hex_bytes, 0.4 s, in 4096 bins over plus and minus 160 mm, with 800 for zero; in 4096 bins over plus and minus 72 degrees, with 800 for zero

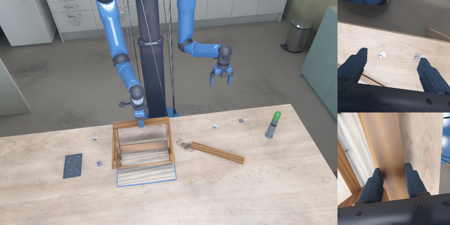R -181 1094 925, -1 100 0, -11 0 99, 41. L 275 1040 1167, 0 100 0, 99 0 13, 94. Base. Camera 2051, -2 74 67, 100 3 0

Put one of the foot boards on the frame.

8008017F8800800800565800800800800800800000800800800
